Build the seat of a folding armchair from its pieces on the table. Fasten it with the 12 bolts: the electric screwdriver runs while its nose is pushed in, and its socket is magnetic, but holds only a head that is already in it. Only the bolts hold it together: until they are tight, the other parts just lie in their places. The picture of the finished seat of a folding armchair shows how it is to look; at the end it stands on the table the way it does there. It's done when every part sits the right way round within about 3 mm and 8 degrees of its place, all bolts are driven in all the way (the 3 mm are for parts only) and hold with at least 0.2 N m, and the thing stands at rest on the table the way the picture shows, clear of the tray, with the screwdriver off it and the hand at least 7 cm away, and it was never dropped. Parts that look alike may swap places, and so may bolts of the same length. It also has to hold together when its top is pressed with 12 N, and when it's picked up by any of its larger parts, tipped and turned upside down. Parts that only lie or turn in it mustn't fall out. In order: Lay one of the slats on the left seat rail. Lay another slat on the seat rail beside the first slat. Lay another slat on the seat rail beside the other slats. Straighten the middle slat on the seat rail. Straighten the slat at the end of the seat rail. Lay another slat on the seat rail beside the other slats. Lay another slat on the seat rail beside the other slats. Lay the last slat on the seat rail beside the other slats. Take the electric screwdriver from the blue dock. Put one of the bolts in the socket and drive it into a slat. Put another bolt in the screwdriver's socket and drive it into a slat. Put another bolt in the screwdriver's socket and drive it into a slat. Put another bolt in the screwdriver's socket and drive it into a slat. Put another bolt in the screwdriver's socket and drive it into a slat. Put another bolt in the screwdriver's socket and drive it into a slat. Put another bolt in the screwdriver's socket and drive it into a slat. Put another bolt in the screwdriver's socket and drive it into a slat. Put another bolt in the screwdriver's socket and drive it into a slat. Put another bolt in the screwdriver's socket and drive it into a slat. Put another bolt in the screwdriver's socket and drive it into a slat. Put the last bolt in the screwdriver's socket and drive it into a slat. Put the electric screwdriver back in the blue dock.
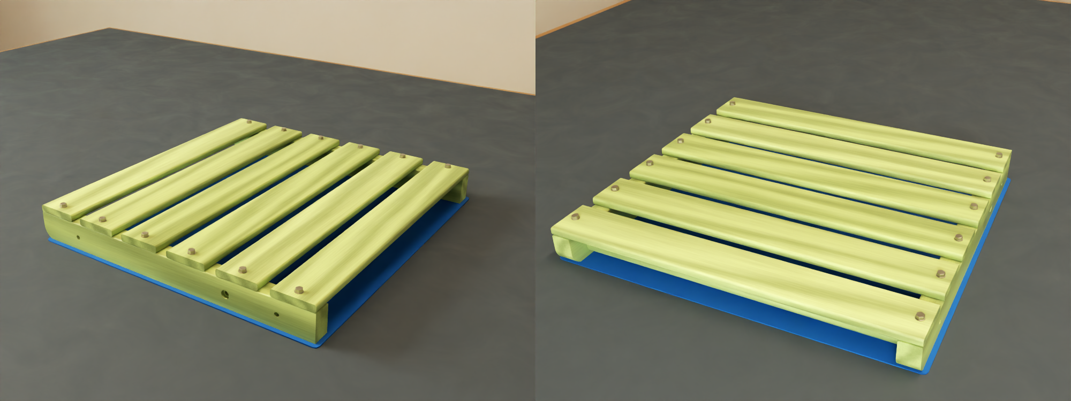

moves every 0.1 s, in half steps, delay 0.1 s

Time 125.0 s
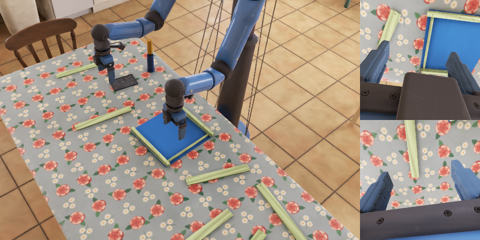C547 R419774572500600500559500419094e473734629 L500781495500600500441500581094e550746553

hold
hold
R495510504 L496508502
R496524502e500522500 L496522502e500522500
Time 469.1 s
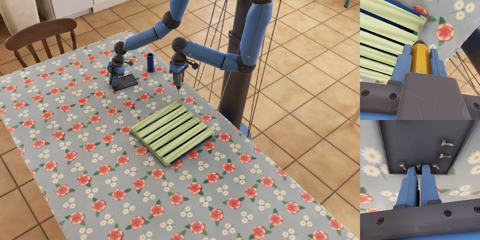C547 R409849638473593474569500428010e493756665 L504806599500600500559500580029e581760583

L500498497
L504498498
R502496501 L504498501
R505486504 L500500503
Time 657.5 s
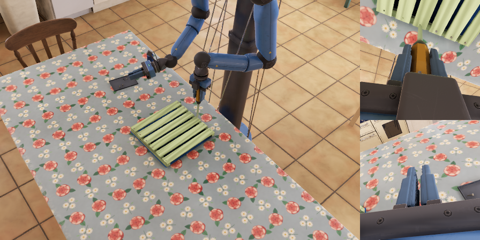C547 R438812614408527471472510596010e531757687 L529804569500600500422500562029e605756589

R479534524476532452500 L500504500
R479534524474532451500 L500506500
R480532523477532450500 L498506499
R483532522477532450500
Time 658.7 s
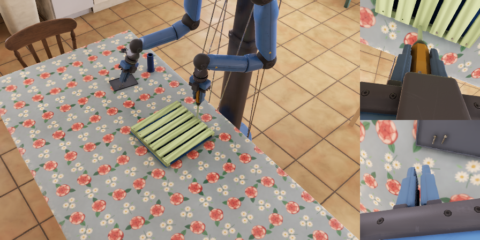C547 R425831628470594485572533561010e512759667 L529806569501600500422500562029e605756589

R486522515476532452500 L502498504
R485520514476532452500 L498498506
R485522514480530457500 L499498502
R487524510484524465500 L498500499
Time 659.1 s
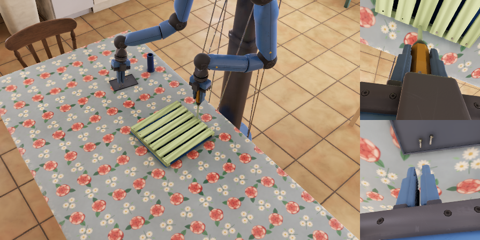C547 R422837632500596471593511536010e494756665 L529806569500600499422501562029e606756589

R492526507491514478500
R496522505497506490500 L500498500502500501500
R500514503
hold
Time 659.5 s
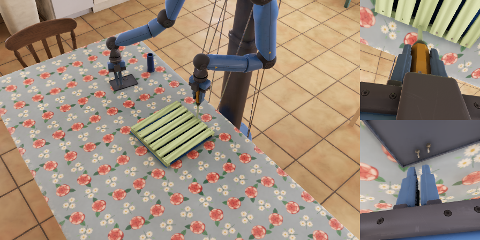C547 R420842633510593464596500527010e485753665 L529807569501600500422500562029e605756589

hold
hold
hold
hold
hold
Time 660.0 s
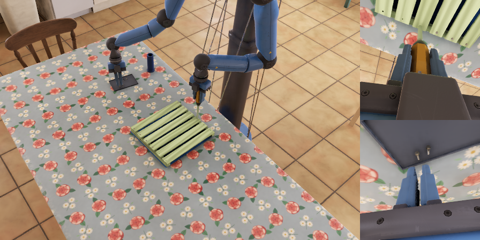C547 R420843633510593464596500527010e485753665 L529807569500600500422500562029e605756589

hold
hold
hold
hold
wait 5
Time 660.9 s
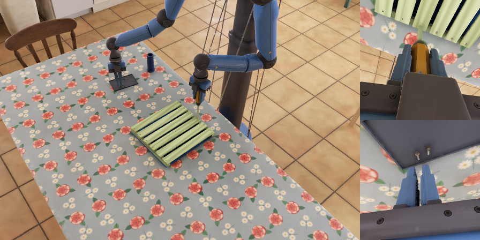C547 R420843633510593465596500527010e485753665 L529807569500600500422500562029e605756589

hold
hold
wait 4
R500504500 L500500500
R500514500 L502504501
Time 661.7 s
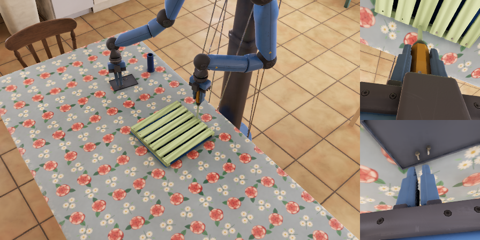C547 R420843633510593465596500527010e485753665 L529807569500600500422500562029e605756589

R500522500 L502508501
R500520500 L499510502
R500514500 L500512500
R500510500 L500510500
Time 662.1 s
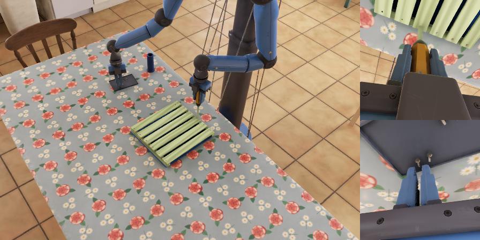C547 R420847633510593464596500527010e482752664 L529808569500600500422500562029e606756589

R500508500 L500508500
R500506500
R500506500
R498504499
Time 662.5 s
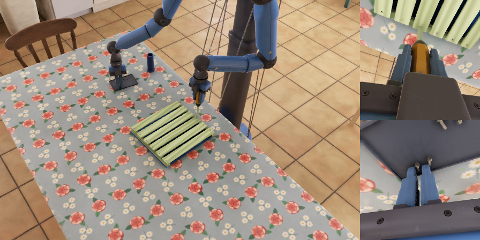C547 R421849633510593464596500527010e481751664 L529808569500600500422500562029e605756589

R498504499 L500508500
hold
hold
R498506499500500500490
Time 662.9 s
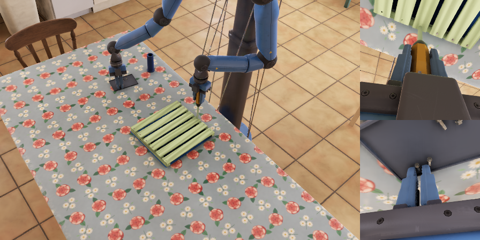C547 R421849633510593464596500527010e481751664 L529808569500600500422500562029e606756589

hold
hold
hold
hold
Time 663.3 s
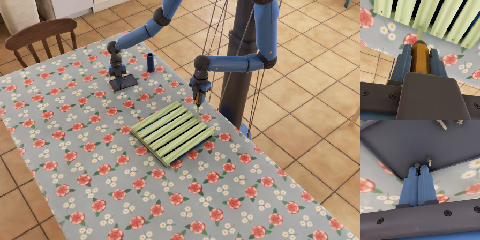C547 R421849633510593464596500527002e480751664 L529808569500600500422500562029e606756589

hold
hold
hold
L500506500
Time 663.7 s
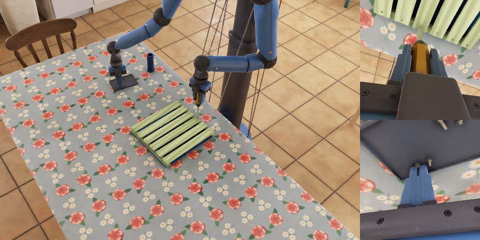C547 R421849633510593464596500527002e480751664 L529809569500600500422500562029e606756589

hold
R498502499
R497494500 L499508502
R493488502
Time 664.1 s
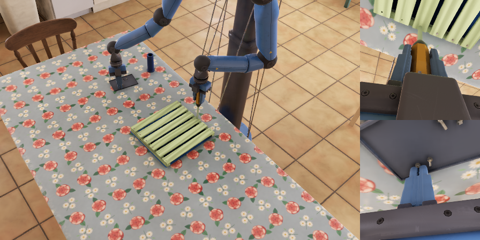C547 R420848633510593464596500527002e481751664 L529809569500600500422500562029e606756589

R487490510
R488500513
R490510510
R494514505500500500514
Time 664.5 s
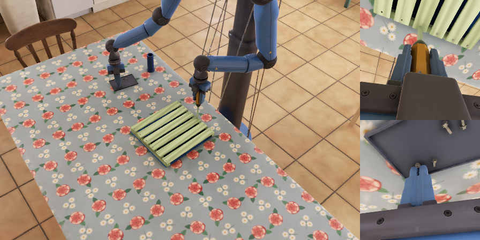C547 R418848635510593464596500527002e479751665 L529809569500600500422500562029e606756589

R496508502500500500508
hold
hold
hold
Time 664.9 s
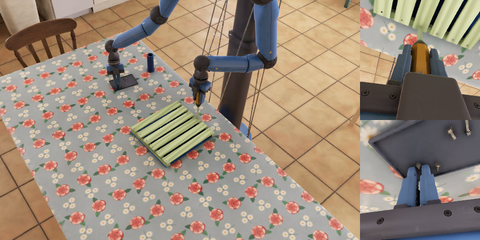C547 R417849636510593464596500527009e476749665 L529809569500600500422500562029e606756589

hold
L500506503
hold
L502508501
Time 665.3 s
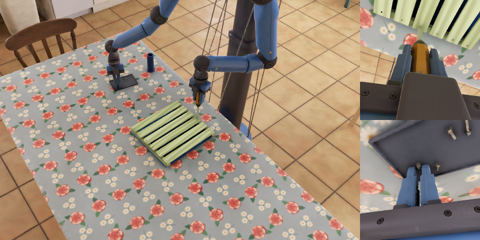C547 R417849636510593464596500527009e476749665 L529809569500600499422500562029e606756589

L500508500
R503504500503500500500
R504506501509500502500 L500506500
R504506501518500503500
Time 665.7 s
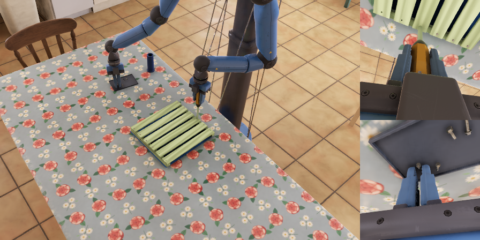C547 R417849636509593466596500527010e477749664 L529809569500600500422500562029e606756589

R504506501525500506500
R504506501531500508500
R503506500531500508500
R500504500527500508500
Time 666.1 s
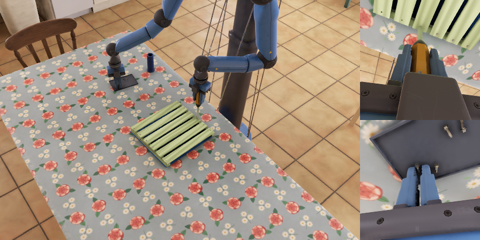C547 R418849636503599488596500527010e482752660 L529809569500600500421500562029e606756589

R500502500518500506500
R500500500510500503500 L500508500
R500502500
R498504499
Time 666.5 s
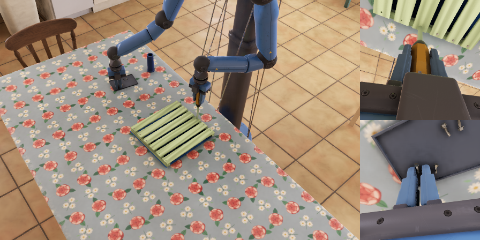C547 R418850636501600497596500527010e483752658 L529809569500600500422500562029e606756589

hold
L500508500
R498504499500500500500
R498504499500500500490 L500508500
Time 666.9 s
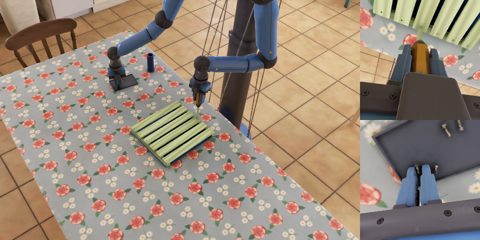C547 R418850636501600497596500527010e483751658 L529810569500600500422500562029e606756589

hold
hold
hold
hold
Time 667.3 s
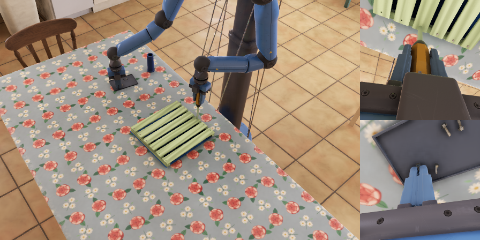C547 R418850636501600498596500527002e483751658 L529810569500600500422500562029e606756589

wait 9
R500502500 L500506500
R500488500500500500500 L500494500
R500468500502498501500 L500478500
R508458493504490511500 L500472500
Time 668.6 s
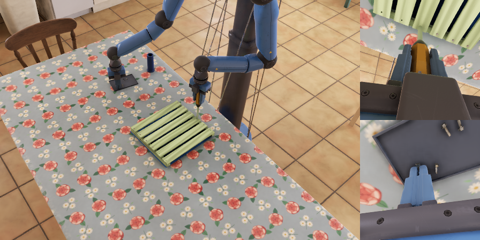C547 R417848636500600498596500527002e486753659 L529808569500600500422500562029e606756589

R516462485509478522500 L502468501
R524474478513468532500 L503478502
R527484470514460541500
R528490466516456545500
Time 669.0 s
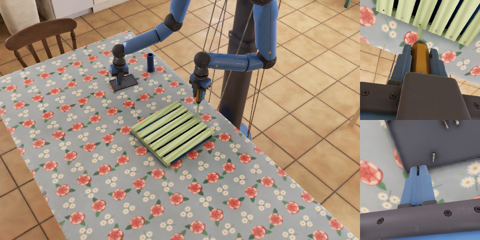C547 R420841633485599503590512541002e498757661 L529803569500600500422500562029e605756589

R528492463518454546500
R529490464518454546500
R529488464516454545500
R529488462516456545500 L500498500
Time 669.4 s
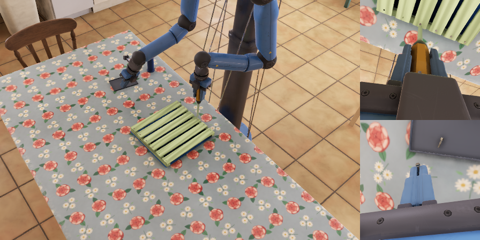C547 R427838625451587505563531571002e515759667 L529803569500600500422500562029e605756589

R529486462516456545500
R530486463516456545500
R530486460518454546500
R531486458518454546500
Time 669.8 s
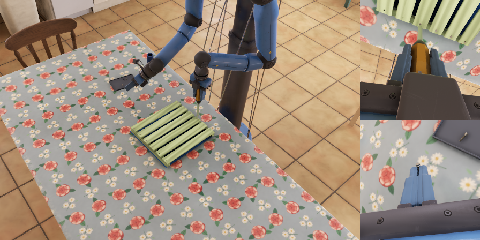C547 R434835615423563492518534592002e523759675 L529803569500600500422500562029e605756589

R534484458516454545500
R537484458516456545500
R536482455518456546500
R535482454518456543500
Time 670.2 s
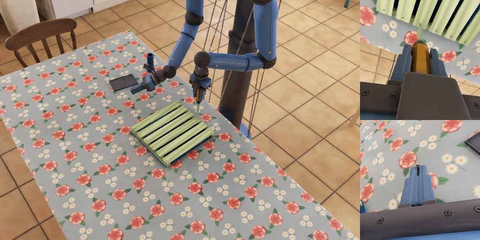C547 R443832606412537470476520595002e522759677 L529803569500600500422500562029e605756589

R535484456516460539500
R520490467510470527500
R501494478505482516500
R494496488
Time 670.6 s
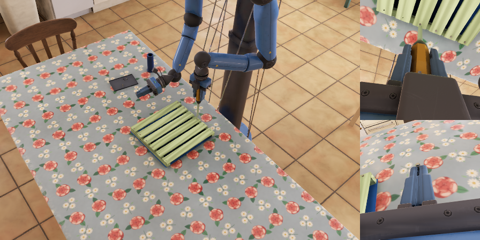C547 R448830597415519450449502586002e521759674 L529803569500600500422500562029e605756589

R495498496
hold
R498498499
hold
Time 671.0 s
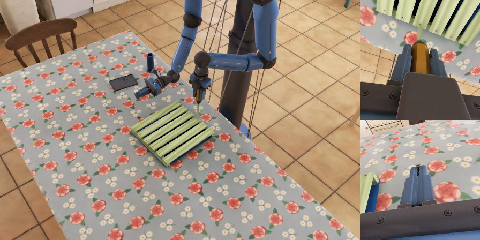C547 R447829596416518449448500585002e521759674 L529803569500600500422500562029e605756589

hold
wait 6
L486494505
L463490512
L437486521
